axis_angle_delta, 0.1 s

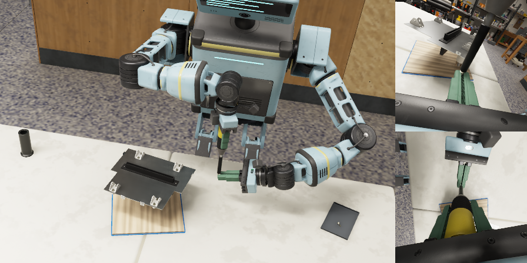R 435 -8 290, -1 0 -100, 93 36 -1, 35. L 431 3 138, -3 -97 -24, -99 0 15, 3. Base. Camera 1718 47 1291, -79 -8 -60, -16 98 7

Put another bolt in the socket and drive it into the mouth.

right position: 0.0 0.0 -0.1; rotation: 0.00 -0.03 -1.00 16.5; gripper: 2.5
left position: 0.0 0.0 0.1; rotation: -0.46 -0.89 0.00 2.2; gripper: 0.0
base: 0.0 0.0 0.0
